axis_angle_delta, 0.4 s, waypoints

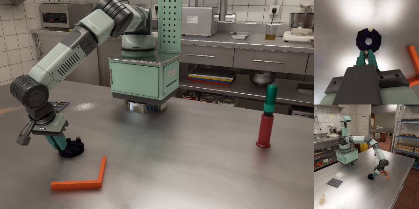R 520 -33 48, -41 -8 -91, -24 97 2, 13. Camera 1084 568 480, -84 -40 -36, -42 91 0

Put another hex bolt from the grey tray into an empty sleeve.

position: 0.0 0.0 -0.7; gripper: 0.0
